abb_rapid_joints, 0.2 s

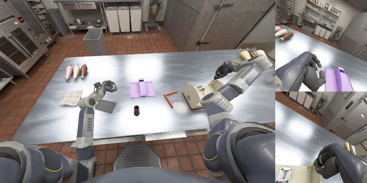R joints 41 65 22 43 5 -72 -37, 564 -646 197, 7 -1 -100, 94 -33 8, 26, tips 15 27 124, 24 68 125, 7 69 125, -10 43 56, -22 42 51. L joints 46 6 -44 104 35 -48 39, 544 116 164, 37 -78 -50, -90 -43 0, 3, tips 17 -34 106, 18 -60 108, 6 -43 74, -10 -40 66, -22 -39 59. Torso joints 582. Base. Camera 105 -5 674, 59 -4 -80, -7 -100 0
T_ROB_R: MoveAbsJ [41.4,65.1,21.7,42.6,4.9,-72.0,-37.4], vmax, fine, tool0;
T_ROB_R: g_MoveTo 26.5;
T_ROB_R: Set_thumb [15.0,26.7,123.6];
T_ROB_R: Set_index [23.9,67.7,124.7];
T_ROB_R: Set_middle [7.0,68.8,124.5];
T_ROB_R: Set_ring [-10.1,43.0,55.8];
T_ROB_R: Set_little [-21.8,41.9,51.1];
T_ROB_L: MoveAbsJ [46.1,5.7,-43.6,104.1,34.9,-48.1,38.7], vmax, fine, tool0;
T_ROB_L: g_MoveTo 3.3;
T_ROB_L: Set_thumb [17.4,-33.5,106.5];
T_ROB_L: Set_index [18.1,-60.4,107.5];
T_ROB_L: Set_middle [6.2,-43.3,74.1];
T_ROB_L: Set_ring [-9.7,-40.0,66.2];
T_ROB_L: Set_little [-21.8,-39.1,59.2];
Set_torso [581.9];
Set_base [0.0,0.0,0.0];

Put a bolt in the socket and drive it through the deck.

T_ROB_R: MoveAbsJ [41.4,64.7,21.8,41.8,4.9,-71.4,-37.6], vmax, fine, tool0;
T_ROB_R: g_MoveTo 12.0;
T_ROB_R: Set_thumb [19.1,56.8,111.8];
T_ROB_R: Set_index [21.4,52.9,120.8];
T_ROB_R: Set_middle [6.2,54.8,119.6];
T_ROB_R: Set_ring [-10.6,42.6,56.3];
T_ROB_R: Set_little [-21.4,42.0,51.4];
T_ROB_L: MoveAbsJ [45.9,5.8,-43.7,104.0,34.7,-48.1,39.1], vmax, fine, tool0;
T_ROB_L: g_MoveTo 3.2;
T_ROB_L: Set_thumb [17.4,-33.6,106.5];
T_ROB_L: Set_index [18.0,-60.6,107.5];
T_ROB_L: Set_middle [6.6,-43.3,74.8];
T_ROB_L: Set_ring [-9.8,-40.0,66.3];
T_ROB_L: Set_little [-21.6,-39.1,59.1];
